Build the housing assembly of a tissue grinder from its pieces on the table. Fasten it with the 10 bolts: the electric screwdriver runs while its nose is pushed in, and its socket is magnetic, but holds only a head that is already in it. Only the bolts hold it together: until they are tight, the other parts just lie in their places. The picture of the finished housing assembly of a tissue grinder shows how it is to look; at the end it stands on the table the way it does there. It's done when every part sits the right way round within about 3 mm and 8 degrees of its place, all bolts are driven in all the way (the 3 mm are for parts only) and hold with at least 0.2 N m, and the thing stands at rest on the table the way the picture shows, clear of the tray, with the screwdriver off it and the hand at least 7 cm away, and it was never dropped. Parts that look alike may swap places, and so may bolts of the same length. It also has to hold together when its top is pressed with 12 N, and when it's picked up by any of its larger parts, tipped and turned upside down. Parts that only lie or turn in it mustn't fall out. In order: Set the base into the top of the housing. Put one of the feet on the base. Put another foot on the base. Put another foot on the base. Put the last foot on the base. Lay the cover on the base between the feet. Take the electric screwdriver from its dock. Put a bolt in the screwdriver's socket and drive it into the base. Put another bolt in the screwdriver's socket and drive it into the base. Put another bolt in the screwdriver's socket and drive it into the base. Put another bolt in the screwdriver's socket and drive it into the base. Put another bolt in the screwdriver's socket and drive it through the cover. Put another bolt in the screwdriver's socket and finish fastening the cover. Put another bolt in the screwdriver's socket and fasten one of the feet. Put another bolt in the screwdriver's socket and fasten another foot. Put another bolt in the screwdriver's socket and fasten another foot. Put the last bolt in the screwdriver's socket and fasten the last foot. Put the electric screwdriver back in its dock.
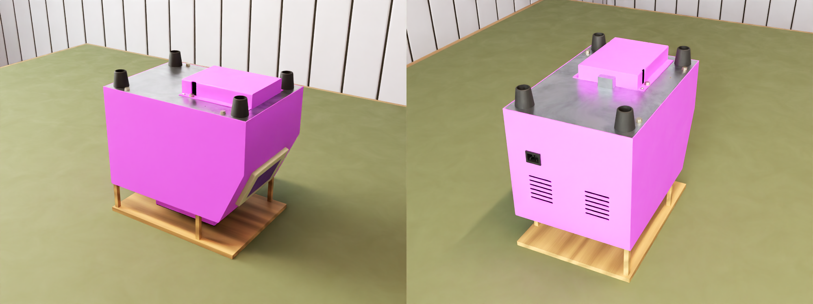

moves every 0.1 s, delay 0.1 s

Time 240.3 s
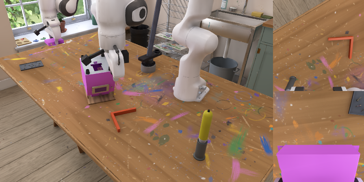C532 R371631607500600500439500579072e449515667 L479600437500600501474499596036e562516518

R531483456500481499500
R531484456499480499500
R532486457499480499500
R535490461499481499500
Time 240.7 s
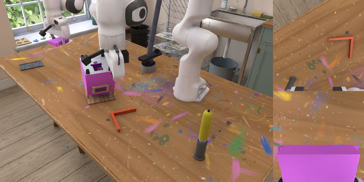C532 R385624589500600501418499558072e451515669 L479600437500600501474500596036e562516518

R540493466500481499500
R543494469500481500500
R545496469500481500500
R543499466499483499500
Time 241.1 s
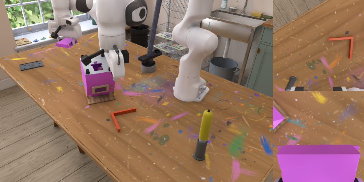C532 R402621574499600501405499532072e451515668 L479600437500600500474500596036e562516518

R540500463499484499500
R539500461500485499500
R539499460500486499500
R539498460500487499500
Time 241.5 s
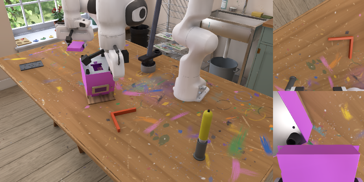C532 R419620558499600501400499509072e449515660 L479600437500600500474500596036e562516518

R540497459499487499500
R539499459499486499500
R537502459499486500500
R534503460500487500500
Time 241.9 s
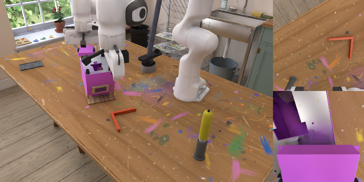C532 R436620540500600501401500488072e448516648 L479600437500600500474500596036e562516518

R532503461500488500500
R526506466499490499500
R518510475499492499500
R510513485
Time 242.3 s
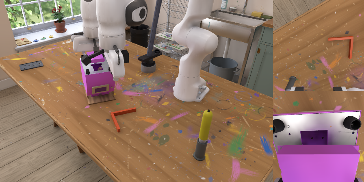C532 R448622525500600501404500472072e447519634 L479600437500600500474500596036e562516518

R504513493
R500510498499500500500
R500506499
R500502499
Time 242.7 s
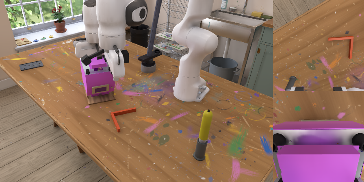C532 R450627522500600501405500469072e447522628 L479600437500600500474500596036e562516518

hold
hold
hold
hold
hold
R500500500
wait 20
R500500500
R500502501500499500500
R499505501
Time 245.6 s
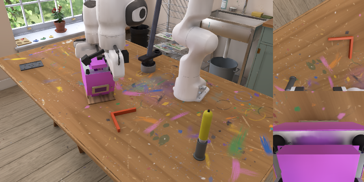C532 R450627522500600500405500469072e447522628 L479600437500600500474499596036e562516518

R499508501
R499509501
R500507501
R500504500
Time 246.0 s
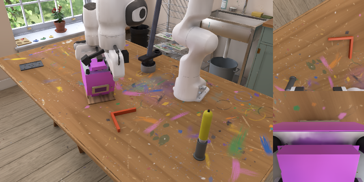C532 R450630522500600501405500469072e447522627 L479600437500600500474499596036e562516518

R500501500
hold
hold
hold
hold
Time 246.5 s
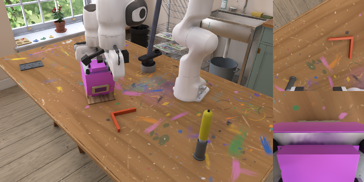C532 R450631522500600500405500469072e446523626 L479600437500600500474499596036e562516518

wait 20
R500500500
R501501500
R501502500
hold
R500501500
R500501500
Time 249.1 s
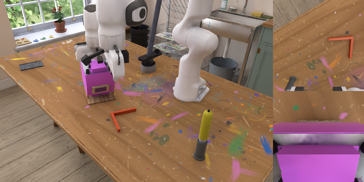C532 R450632522500600500405500469072e446523626 L479600437500600501474499596036e562516518

R500502499
hold
R501501500
R501501500
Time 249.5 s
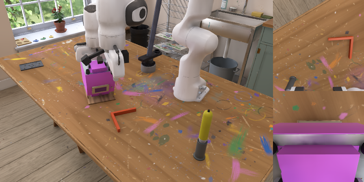C532 R450632522500600500405500469072e446523625 L479600437500600500474499596036e562516518

hold
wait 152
R501500500500500500514
hold
hold
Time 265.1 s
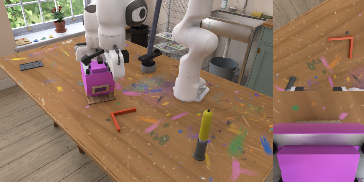C532 R450632522500600500405500469072e446523626 L479600437500600500474499596036e562516518

hold
hold
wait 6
R500497500
R500492500
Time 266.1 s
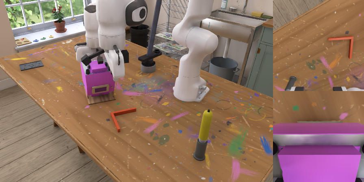C532 R450632522500600500405500469080e446523625 L479600437500600501474499596036e562516518

R500483500
R500476500500500500460
R497472502500501500460
R493473506501504500460
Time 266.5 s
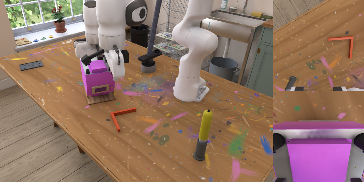C532 R450626522500600500405500469076e447521629 L479600437500600501474499596036e562516518

R485482511501510500460
R475493516500516500463
R464502522500522500500
R457503527500526500500
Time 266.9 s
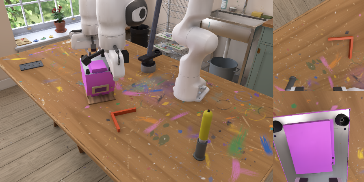C532 R444618527500600500402500482018e447519636 L479600437500600501474499596036e562516518

R454504531500528500500
R454504531500529500500
R454506531501529500500
R453507531501528500500
